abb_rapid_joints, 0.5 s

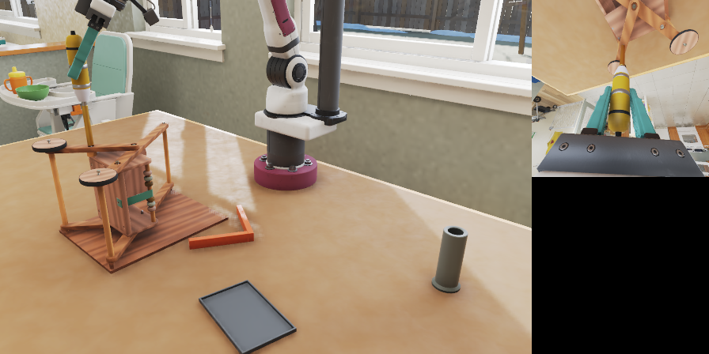R joints 5 14 87 -33 61 16, 486 -96 1104, 44 -26 -86, 51 86 0, 31. Camera 865 758 1261, -66 -64 -40, -69 72 0
MoveAbsJ [5.0,13.7,86.8,-32.6,61.5,16.0], vmax, fine, tool0;
g_MoveTo 31.4;

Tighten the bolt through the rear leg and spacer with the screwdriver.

MoveAbsJ [5.0,13.9,87.8,-32.6,60.1,17.0], vmax, fine, tool0;
g_MoveTo 1.2;
